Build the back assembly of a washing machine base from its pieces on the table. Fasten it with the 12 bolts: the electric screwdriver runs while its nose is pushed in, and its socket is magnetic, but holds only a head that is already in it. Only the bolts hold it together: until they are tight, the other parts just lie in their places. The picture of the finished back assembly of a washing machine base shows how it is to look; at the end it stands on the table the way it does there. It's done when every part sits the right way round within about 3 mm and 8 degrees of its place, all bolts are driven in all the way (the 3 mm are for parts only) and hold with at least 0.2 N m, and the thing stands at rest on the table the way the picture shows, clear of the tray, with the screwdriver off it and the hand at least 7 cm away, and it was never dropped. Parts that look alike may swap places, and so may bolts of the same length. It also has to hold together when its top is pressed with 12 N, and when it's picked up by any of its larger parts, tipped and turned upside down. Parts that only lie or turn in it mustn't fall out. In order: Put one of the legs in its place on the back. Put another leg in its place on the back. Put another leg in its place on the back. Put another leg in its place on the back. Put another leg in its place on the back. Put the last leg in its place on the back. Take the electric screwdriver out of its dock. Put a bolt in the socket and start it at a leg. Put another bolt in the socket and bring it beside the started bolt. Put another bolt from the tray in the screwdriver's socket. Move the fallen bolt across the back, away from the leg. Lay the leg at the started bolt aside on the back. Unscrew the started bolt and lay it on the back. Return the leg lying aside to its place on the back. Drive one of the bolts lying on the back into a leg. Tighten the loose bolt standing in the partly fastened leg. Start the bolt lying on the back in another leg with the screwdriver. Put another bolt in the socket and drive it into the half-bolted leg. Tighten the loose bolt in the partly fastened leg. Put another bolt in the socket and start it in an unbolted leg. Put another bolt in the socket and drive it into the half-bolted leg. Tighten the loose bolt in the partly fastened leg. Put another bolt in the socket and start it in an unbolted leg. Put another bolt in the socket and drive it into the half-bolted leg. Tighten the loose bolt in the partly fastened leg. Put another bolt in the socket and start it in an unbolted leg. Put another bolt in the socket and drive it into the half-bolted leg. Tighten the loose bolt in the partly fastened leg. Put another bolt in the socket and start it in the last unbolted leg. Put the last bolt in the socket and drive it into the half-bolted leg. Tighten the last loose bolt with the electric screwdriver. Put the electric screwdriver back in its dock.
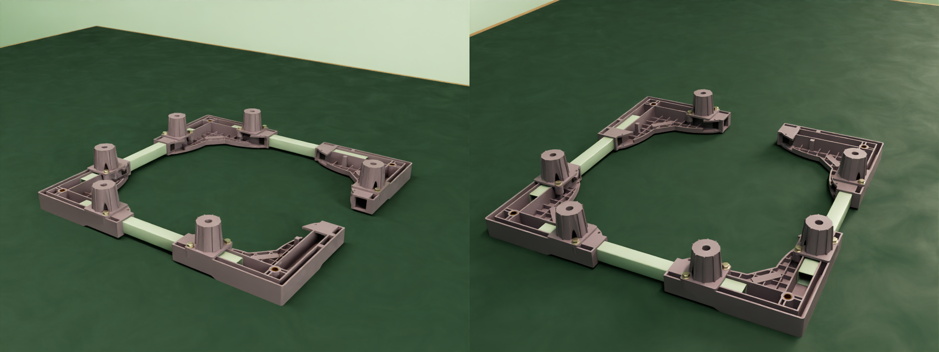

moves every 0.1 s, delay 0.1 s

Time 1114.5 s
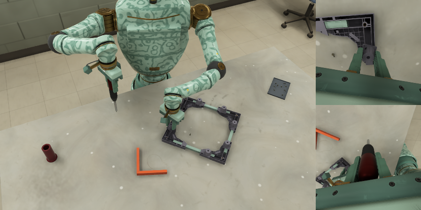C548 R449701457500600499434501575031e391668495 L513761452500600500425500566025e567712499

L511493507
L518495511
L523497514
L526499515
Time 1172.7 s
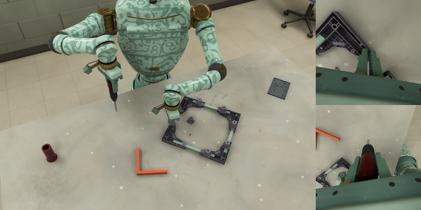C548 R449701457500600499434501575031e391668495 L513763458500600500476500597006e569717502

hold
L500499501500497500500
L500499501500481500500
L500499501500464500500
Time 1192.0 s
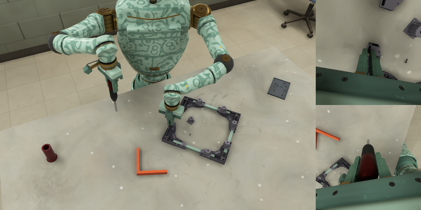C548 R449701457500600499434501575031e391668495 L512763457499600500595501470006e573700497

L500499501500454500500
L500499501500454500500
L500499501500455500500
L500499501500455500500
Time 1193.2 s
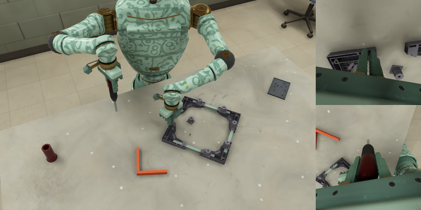C548 R449701457500600499434501575031e391668495 L513762458500600500572500569006e573693495

L500499500
hold
hold
hold
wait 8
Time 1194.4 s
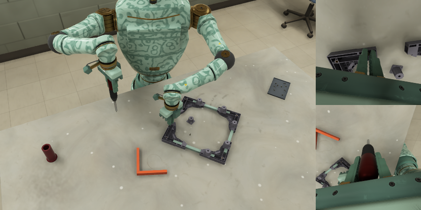C548 R449701457500600499434501575031e391668495 L513762457500600500572500569006e573693495

hold
hold
hold
hold
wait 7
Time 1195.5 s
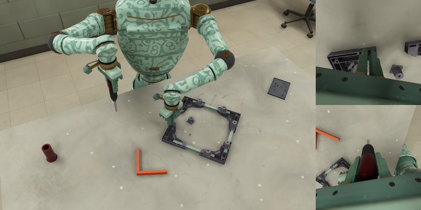C548 R449701457500600499434501575031e391668495 L513762457500600500572500569006e573693495

hold
hold
hold
hold
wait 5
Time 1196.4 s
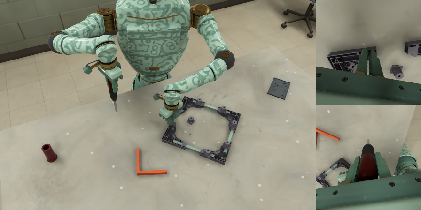C548 R449701457500600499434501575031e391668495 L513762457500600500572500569006e573693495

hold
hold
hold
hold
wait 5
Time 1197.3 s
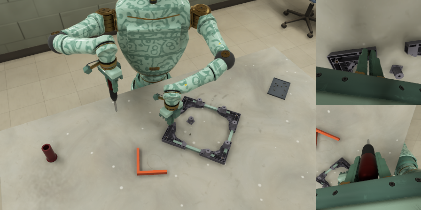C548 R449701457500600499434501575031e391668495 L513762457500600500572500569006e573693495

hold
hold
hold
hold
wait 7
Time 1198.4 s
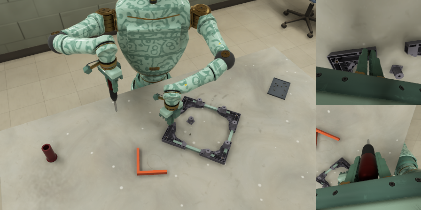C548 R449701457500600499434501575031e391668495 L513762457500600500572500569006e573693495

L500498501
L500497501
L501496501
L501492501
L500488501
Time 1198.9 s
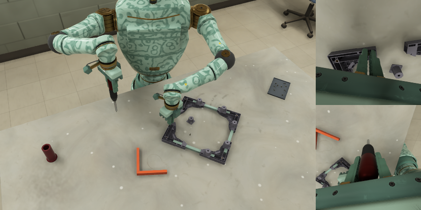C548 R449701457500600499434501575031e391668495 L513761457500600500572500569006e573692495

L501485501
L504484500501502500500
L511487499504506501500
L520492498507509502500
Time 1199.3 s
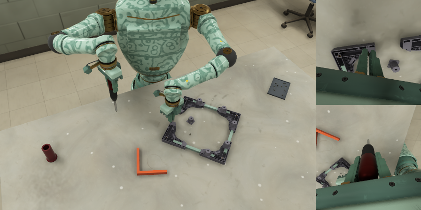C548 R449701457500600499434501575031e391668495 L514756457500600500573500568006e574689495

L528497497510512503500
L533501497511515503500
L535503498512516504500
L535503498512515504500
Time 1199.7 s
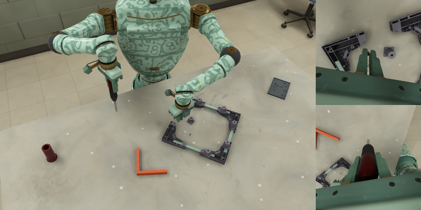C548 R449701457500600499434501575031e391668495 L525754456497599514584495554006e579690497

L535502497511515505500
L534501497511515506500
L533502497511514506500
L531504496510513506500
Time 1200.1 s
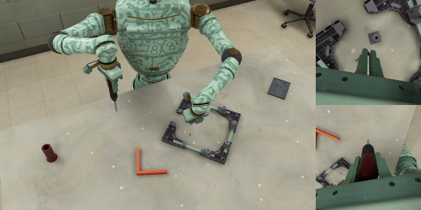C548 R449701457500600499434501575031e391668495 L540755454494594533595496532006e581693498

L524508497507510505500
L515511499504507503500
L508514500
L504515500500501500500
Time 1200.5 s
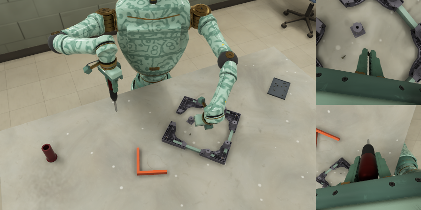C548 R449701457500600499434501575031e391668495 L551759453492589544599501516006e576696497

L501514500
L500512501
L500509501
L500505501
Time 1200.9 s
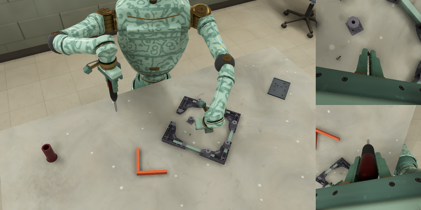C548 R449701457500600499434501575031e391668495 L552765453492589545599501515006e574700497

L499503501
L500502501
hold
hold
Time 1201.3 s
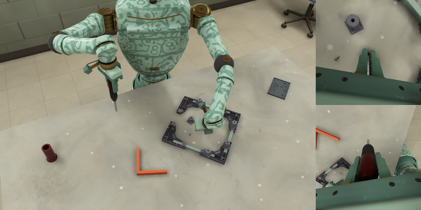C548 R449701457500600499434501575031e391668495 L552767453492589545599501515006e574701497

L500500500
hold
hold
L500499501
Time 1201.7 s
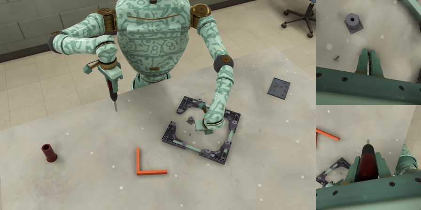C548 R449701457500600499434501575031e391668495 L552768453492589545599501516006e573701497

hold
hold
hold
hold
hold
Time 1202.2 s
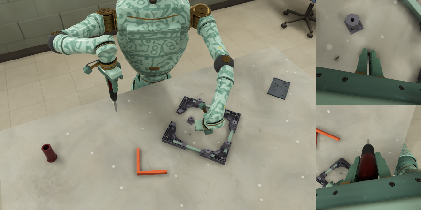C548 R449701457500600499434501575031e391668495 L552767453492589545599501516006e573701497

hold
hold
hold
hold
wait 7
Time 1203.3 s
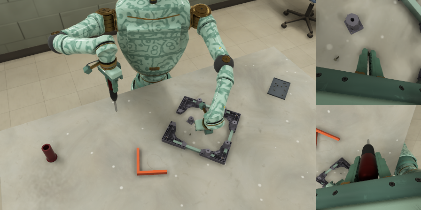C548 R449701457500600499434501575031e391668495 L552767453492589545599501515006e573701497

hold
hold
hold
hold
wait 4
